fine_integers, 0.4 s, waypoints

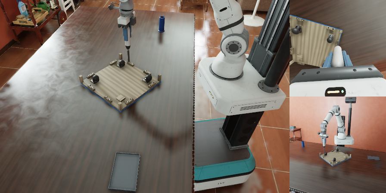R 514 -269 184, 0 0 -100, -52 -85 0, 30. Base. Camera 612 829 776, -13 -72 -68, -99 17 0
51428,-26920,18390,30204,-8551,66,2994,0,0,0

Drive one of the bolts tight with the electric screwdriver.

51450,-26927,18086,30205,-8549,65,0,-1,1,-4
